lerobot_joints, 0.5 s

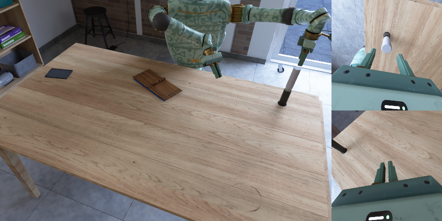R joints 123 4 -116 121 64 -83 -43, 487 73 143, 70 31 -64, 41 -91 0, 10. L joints 121 53 -85 65 148 -143 -50, 577 444 286, 0 -1 -100, 88 -47 0, 60. Torso joints 213. Base. Camera 1616 -291 948, -73 5 -68, 6 100 1
{"right_j1.pos": 122.9, "right_j2.pos": 3.7, "right_j3.pos": -115.9, "right_j4.pos": 121.3, "right_j5.pos": 63.7, "right_j6.pos": -82.8, "right_j7.pos": -43.2, "right_grip.pos": 9, "left_j1.pos": 120.7, "left_j2.pos": 53.2, "left_j3.pos": -85.5, "left_j4.pos": 64.9, "left_j5.pos": 148.2, "left_j6.pos": -143.1, "left_j7.pos": -49.7, "left_grip.pos": 55, "t1.pos": 213.4, "forward.pos": 0.0, "left.pos": 0.0, "turn_left.pos": 0.0}

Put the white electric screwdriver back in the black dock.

{"done": true}
